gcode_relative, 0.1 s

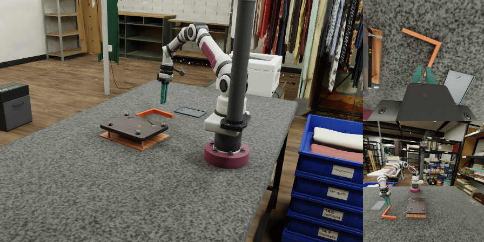R 415 -291 82, 3 12 -99, 0 -99 -12, 12. Camera -286 1144 587, 36 -86 -36, -92 -40 4

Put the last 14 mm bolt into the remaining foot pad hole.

G91 G1 X-8.5 Y-19.8 Z-4.9 A-1.3 B-0.1 C-7.2 S11.6
